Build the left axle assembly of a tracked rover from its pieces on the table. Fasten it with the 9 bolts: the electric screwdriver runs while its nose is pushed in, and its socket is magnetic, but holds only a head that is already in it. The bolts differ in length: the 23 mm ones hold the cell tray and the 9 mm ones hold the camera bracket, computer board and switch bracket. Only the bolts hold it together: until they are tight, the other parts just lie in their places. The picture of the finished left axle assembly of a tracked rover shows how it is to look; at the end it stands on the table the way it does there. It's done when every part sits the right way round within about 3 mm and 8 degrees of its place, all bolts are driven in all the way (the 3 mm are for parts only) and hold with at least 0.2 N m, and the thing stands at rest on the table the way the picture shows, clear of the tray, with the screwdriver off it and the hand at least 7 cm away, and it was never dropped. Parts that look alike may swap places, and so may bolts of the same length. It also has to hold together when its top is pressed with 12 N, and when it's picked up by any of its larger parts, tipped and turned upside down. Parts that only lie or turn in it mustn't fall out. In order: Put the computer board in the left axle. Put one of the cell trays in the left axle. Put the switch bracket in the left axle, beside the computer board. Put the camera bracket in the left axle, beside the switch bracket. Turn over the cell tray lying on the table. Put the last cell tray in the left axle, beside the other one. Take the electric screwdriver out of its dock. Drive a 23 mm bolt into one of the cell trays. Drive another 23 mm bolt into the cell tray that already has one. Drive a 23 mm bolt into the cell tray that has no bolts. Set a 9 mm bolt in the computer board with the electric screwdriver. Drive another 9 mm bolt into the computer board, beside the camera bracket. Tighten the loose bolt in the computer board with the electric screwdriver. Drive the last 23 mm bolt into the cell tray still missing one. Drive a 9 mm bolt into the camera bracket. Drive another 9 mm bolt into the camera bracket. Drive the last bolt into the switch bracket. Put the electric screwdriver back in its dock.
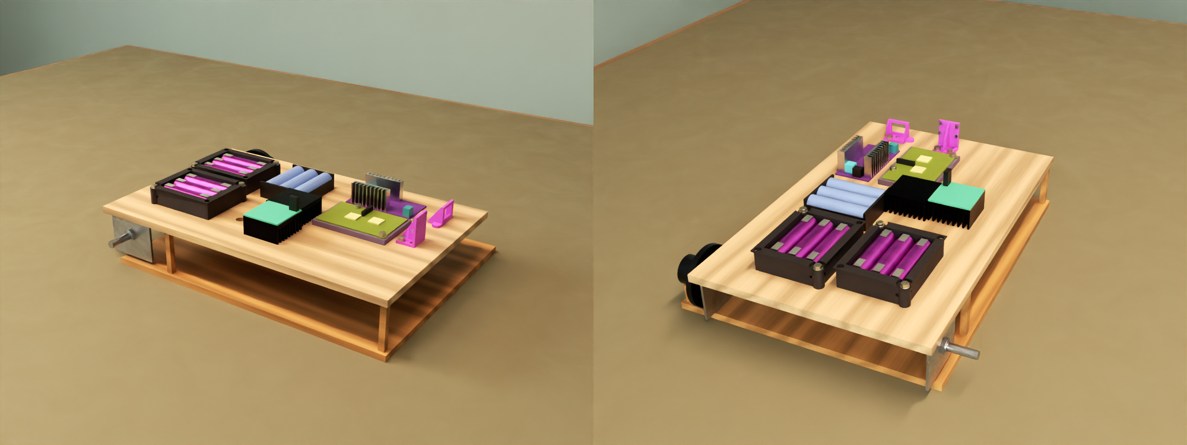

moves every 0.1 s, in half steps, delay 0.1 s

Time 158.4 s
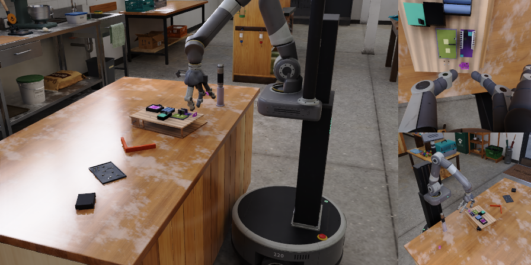C523 R492659706499600501552500585030t500472676i530625657m500525678r470621660e566525711

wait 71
Rt500499500m500502500
R500494504t500491500m500509500
R503486512500502500500
R507466524500508500500
R512446537502514500500
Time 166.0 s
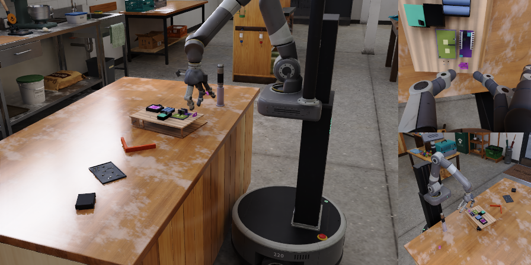C523 R492657707499600501553500585042t500466676i530625657m500532678r470621660e567524711

R516430549502516498500
R517422555502518496500m500501500
R517422559502520496500t500491500m500510500
R517426565504522496500t500489500m500511500r500505496
R521432569504524496500
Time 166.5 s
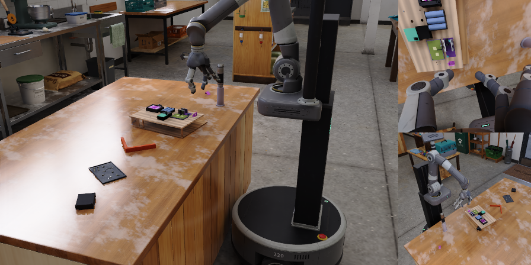C523 R496639720500600503566498575051t500462676i530625657m500536679r470621660e581521711

R522438573504526496500t500499499m500500499r500503497
R524446579504528496500t500493500m500506500
R524454587502528494500t500485500m500514500
R524466591502530494500
R524478593504532494500t500498500m500501500
